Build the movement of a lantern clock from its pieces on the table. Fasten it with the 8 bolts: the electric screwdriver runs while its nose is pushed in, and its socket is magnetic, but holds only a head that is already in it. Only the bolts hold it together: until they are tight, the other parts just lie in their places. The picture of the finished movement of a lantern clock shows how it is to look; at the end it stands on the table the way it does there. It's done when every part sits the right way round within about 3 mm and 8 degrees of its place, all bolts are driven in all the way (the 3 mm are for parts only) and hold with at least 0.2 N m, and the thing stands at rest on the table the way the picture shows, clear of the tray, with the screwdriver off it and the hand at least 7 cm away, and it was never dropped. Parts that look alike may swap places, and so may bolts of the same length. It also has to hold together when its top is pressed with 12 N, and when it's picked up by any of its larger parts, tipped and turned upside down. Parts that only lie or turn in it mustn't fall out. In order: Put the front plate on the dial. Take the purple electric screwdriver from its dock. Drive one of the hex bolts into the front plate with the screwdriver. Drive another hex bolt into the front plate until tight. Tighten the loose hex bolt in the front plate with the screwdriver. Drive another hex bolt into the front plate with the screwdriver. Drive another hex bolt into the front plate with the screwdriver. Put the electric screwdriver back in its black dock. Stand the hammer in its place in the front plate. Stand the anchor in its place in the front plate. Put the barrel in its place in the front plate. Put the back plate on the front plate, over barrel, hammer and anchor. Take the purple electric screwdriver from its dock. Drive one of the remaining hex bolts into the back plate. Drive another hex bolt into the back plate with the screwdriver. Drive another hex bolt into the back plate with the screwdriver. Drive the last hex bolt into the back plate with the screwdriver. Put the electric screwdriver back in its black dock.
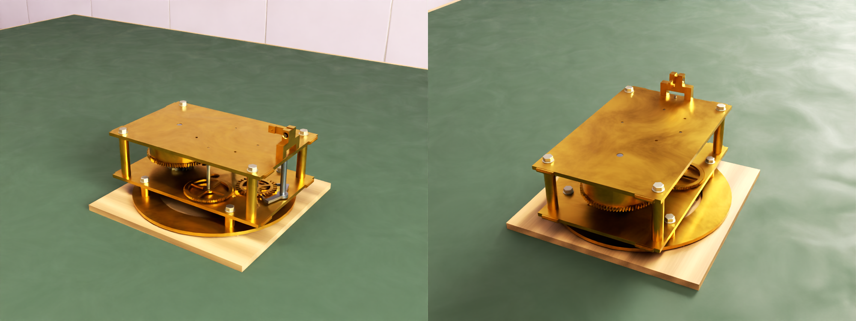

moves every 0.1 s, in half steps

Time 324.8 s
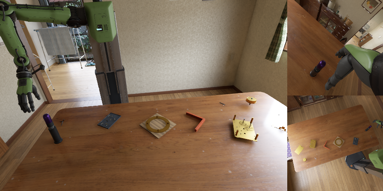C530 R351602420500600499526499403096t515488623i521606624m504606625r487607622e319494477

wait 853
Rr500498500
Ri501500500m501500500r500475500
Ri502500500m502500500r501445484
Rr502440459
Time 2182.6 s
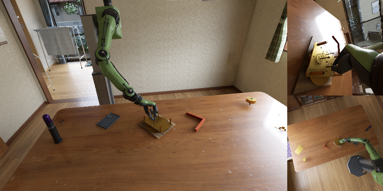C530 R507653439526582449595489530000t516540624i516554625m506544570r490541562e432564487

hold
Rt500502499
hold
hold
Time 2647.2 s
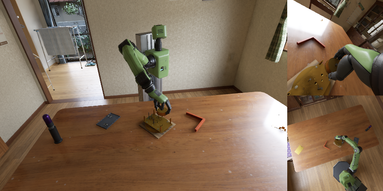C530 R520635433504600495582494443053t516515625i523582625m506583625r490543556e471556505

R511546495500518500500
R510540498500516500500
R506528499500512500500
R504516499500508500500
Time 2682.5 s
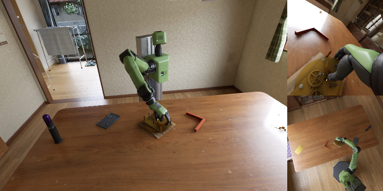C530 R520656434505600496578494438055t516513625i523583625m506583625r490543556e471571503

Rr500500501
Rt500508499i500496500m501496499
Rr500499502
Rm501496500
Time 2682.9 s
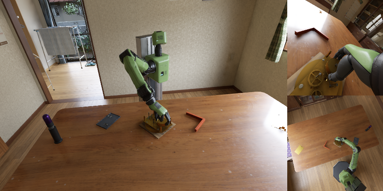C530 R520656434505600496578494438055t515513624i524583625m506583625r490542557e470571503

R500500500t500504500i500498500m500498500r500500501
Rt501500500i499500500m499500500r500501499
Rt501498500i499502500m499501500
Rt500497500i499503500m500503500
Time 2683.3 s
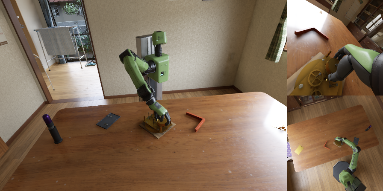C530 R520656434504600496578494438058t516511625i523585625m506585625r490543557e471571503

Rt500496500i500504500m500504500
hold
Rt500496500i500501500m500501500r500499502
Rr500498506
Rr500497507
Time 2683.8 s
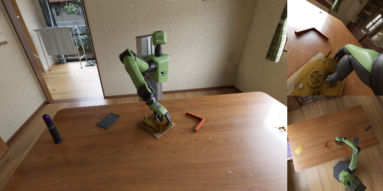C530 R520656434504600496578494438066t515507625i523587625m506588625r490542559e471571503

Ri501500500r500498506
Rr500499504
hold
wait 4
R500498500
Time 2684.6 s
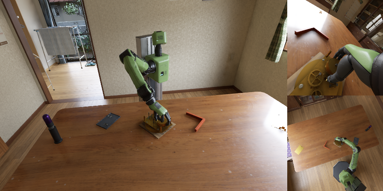C530 R520656434504600496578494438066t515506625i524587625m506588625r490540566e471571503

R500490500
R500474500e500474500
R500458502e500456500
R500450502e500444498
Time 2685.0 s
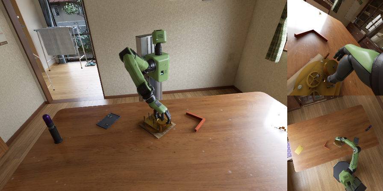C530 R520651434505600496578494438066t515506625i524587625m506588625r490540566e471567504

R499454502e500448498
R498464500e500458498
R500480502
R500494502
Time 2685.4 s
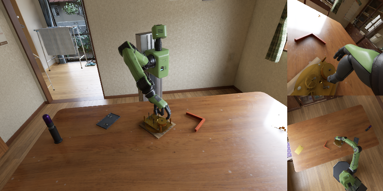C530 R520643434504600496578494438066t515506625i524587625m506588625r490540566e471559503

hold
hold
hold
hold
hold
R500500500
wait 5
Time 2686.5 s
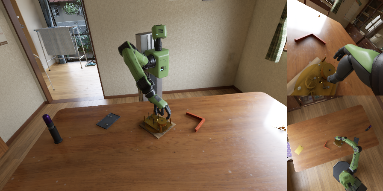C530 R520643434505600496578494438066t515506625i524587625m506588625r490540566e471559503

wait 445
R500494500
R500482500e500480500
R500466500e500464500
R500454502e500452498
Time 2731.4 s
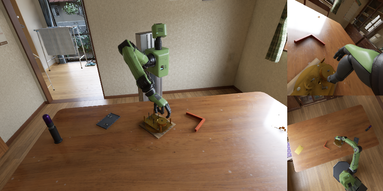C530 R520639434505600496578494438066t515506625i524587625m506588625r490540566e471555503

R500446502e500446500
R500438502e500436500
R500432500e500428498
R499430502e499422496
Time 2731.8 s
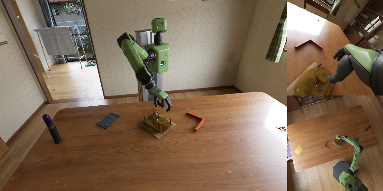C530 R521627434505600497579494439066t515506625i524587625m506588625r490540566e471544504

R499434502e499418494
R497442503e500418492
R497450503e499422490
R497460503e499432490
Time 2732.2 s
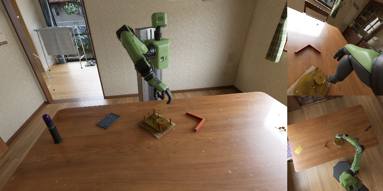C530 R521614434506600497579494439066t515506625i524587625m506588625r490540566e471534505

R497474503e499446490
Re499464490
hold
hold
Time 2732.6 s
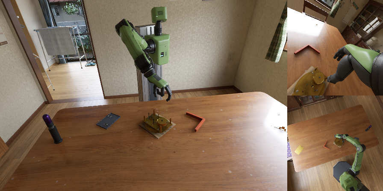C530 R520611434504600496578494438066t515506625i524587625m506588625r490540566e471527503

hold
hold
hold
hold
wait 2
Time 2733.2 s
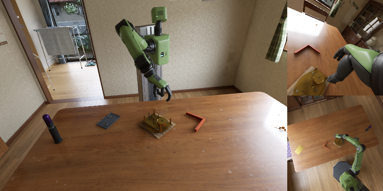C530 R520611434505600496578494438066t515506625i524587625m506588625r490540566e471527503

R500496502
R500488502e500488500
R500476500e500474500
R500462500e500460500
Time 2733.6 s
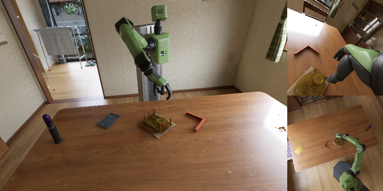C530 R520608434505600496578494438066t515506625i524587625m506588625r490540566e471524503

R500450502e500450500
R500440502e500438500
R500434502e500432498
R498430500e500424498
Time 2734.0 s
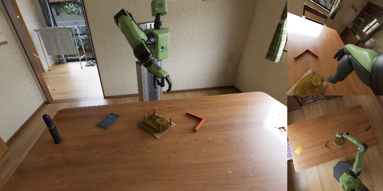C530 R521595434505600497579494439066t515506625i524587625m506588625r490540566e471514504

R498430500e499420496
R499436502e500418494
R497444505e500420492
R497454503e499426490
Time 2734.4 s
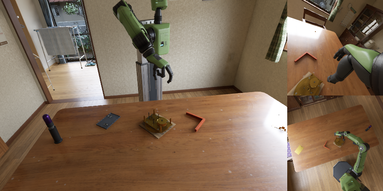C530 R521582434506600497579494439066t515506625i524587625m506588625r490540566e471503505

R497468503e499438490
R497484503e499454490
Re500472492
hold
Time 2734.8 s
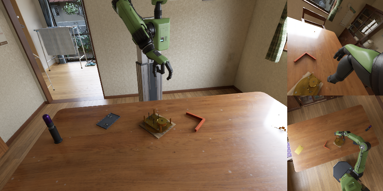C530 R520579434504600496578494438066t515506625i524587625m506588625r490540566e471495503

hold
hold
hold
hold
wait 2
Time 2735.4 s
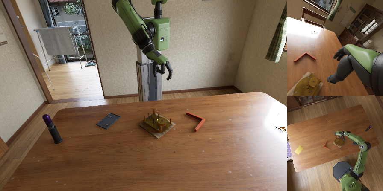C530 R520579434504600496578494438066t515506625i524587625m506588625r490540566e471495503

hold
R500492500
R500478502e500480500
R500464502e500462500
R500452502e500448498
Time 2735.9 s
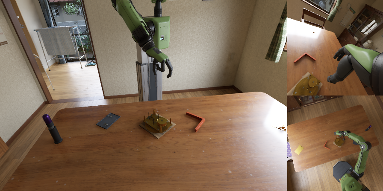C530 R520575434505600496578494438066t515506625i524587625m506588625r490540566e471491503

R500444502e500444500
R500436500e500434500
R500432500e500428498
R499432502e499422496
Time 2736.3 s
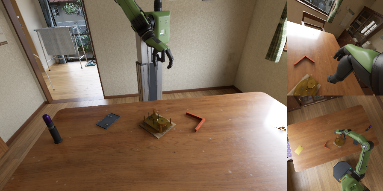C530 R521562434505600497579494439066t515506625i524587625m506588625r490540566e471480504

R499434502e499418494
R497440503e500420492
R497452503e500424492
R497464503e499434490
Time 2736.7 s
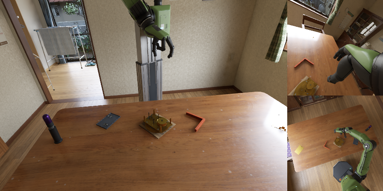C530 R521549434506600497579494439066t515506625i524587625m506588625r490540566e471469505

R497478503e499450490
Re500468492
R499500502
hold
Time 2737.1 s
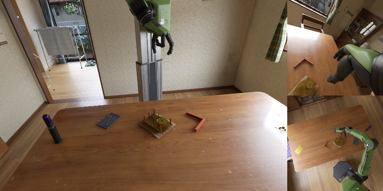C530 R520547434504600496578494438066t515506625i524587625m506588625r490540566e471462503

hold
hold
hold
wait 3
Ri499502500m500498500
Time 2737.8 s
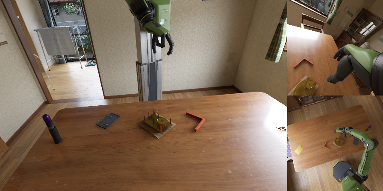C530 R520547434504600496578494438066t515506625i524587625m506588625r490540566e471463503

Rt500495501i497507501m499482494
Rt500488500i494513500m499464477
Rt500484499i494515499m500461460
Rt500487498i494511498m501474458
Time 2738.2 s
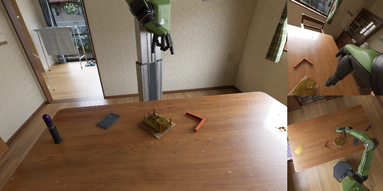C530 R520547434504600496578494438068t515492624i518603625m505548594r490540566e471463503

Rm501490476
Rm501497491
Rm500500495
hold
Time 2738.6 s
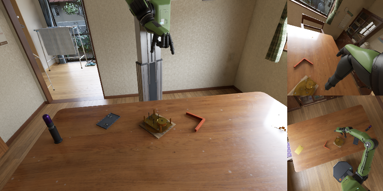C530 R520547434504600496578494438071t515488623i515606623m506543576r490540566e471463503

Rm500501497
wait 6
Rt500504501i500489502
R496504501502500500500t500511501i500482502
R488512501t500513501i500483501
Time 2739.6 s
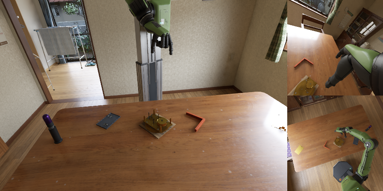C530 R520547434505600497578495438058t516495624i515592625m506544575r490540566e470463503

R476526504505502497500t500513500i500488500
R464540505507506494500t500512500i500488500
R452556506508508492500t500513500i500487500
R442566509510510491500t500513500i500488500
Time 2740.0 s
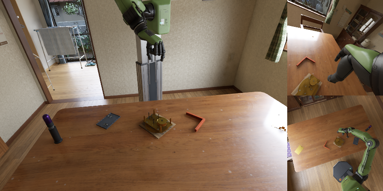C530 R512557436510600502575494435035t516510624i515577625m506544575r490540566e464469502

R437570510510512491500t500511500i500488500
R435572511508512492500t500510500i500488500
R435572513506514492500t500509500i500495500
R433570513506516492500t500509500i500495500
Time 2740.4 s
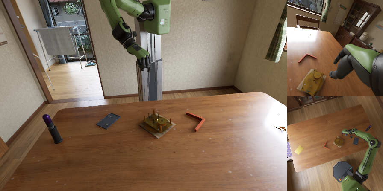C530 R498572438517598507568493427017t515523624i516566625m506544575r490540566e452481503

R432570515507516494500t500501500
R432568517505516495500t500502499i501492498m500500498r500501499
R433568519505516497500t500503499m500500497r500500497
R431568522503516497500m500500497r500500497
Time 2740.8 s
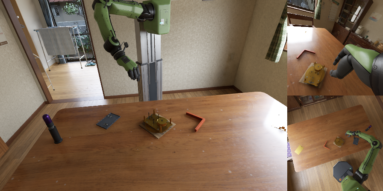C530 R484586442522597508559494420010t516526624i516559624m506544572r490540564e442493507

R432568524502518500500i500498500m500500497r500500497
R430566526502518500500m500500497r500500497
R430564526502520501500t500501500m500500497
R428562527502520501500t500502500m500500497r500501498
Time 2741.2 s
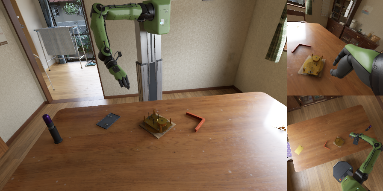C530 R470600448523597507547495412007t516528624i516557624m506544569r490540560e433504513

R426560527500520502500m500500497
R423558530501520504500t500502500r500501499
R424558532499522504500r500501499
R426556533499522504500t499500501i499506502m500500505r500499506
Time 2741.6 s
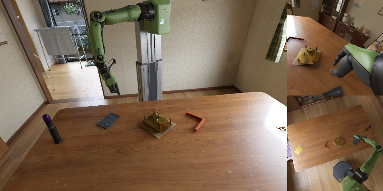C530 R454613454522597503533495406005t516530624i516557624m506544566r490542559e427514522

R426554533500522506500t499500501m500501505
R426550533500522508500i499505501m500500504
R427550535500524508500m500500502r500500502
R427548535498524509500m500500502
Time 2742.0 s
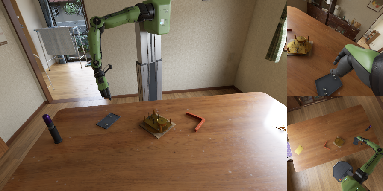C530 R438624461518598500517497402008t515530625i515563625m506544572r490540566e423522531

R427548537499524511500m500500502
R427546539499524511500
R433542538501522510500m500500501
R442536533501520510500
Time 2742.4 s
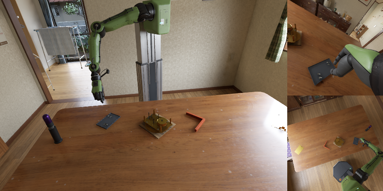C530 R423633469510599497501497400009t515530625i515563625m507544573r490540566e420530539

R454528528500516508500
R465522524500512508500
R477516516500508506500
R486510510
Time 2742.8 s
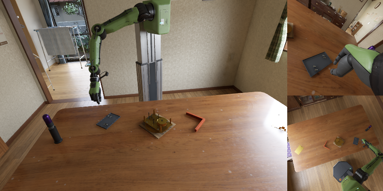C530 R416637473505600496493497400009t515530625i515563625m507544574r490540566e420534544

R495504505500502500500
hold
hold
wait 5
R502498500 B500500503
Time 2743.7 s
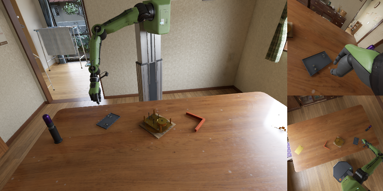C530 R416638474505600496493497400009t515530625i515563625m507544574r490540566e420535545

R511496495500498500500 B500500513
R529492484498494500500 B500500529
R551488474496490501500 B500500545
R563484471494488501500 B500500557
